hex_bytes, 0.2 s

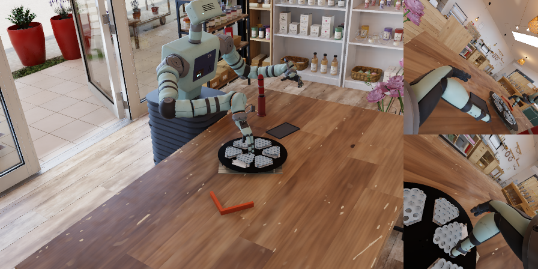R 134 907 1527, 1 100 -2, 25 -2 -97, 81, tips 12 -10 103, 18 89 104, 3 90 105. L 421 855 2083, -60 2 -80, -80 -10 59, 81, tips 13 10 103, 18 -88 105, 4 -90 106. Base. Camera 1007, -3 48 88, 100 7 0

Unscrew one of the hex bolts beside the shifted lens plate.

7D37F07ED7F680A80000080080080080080080080080080081B82E8198017FA80F0008008008008008008008008008007F77FB800
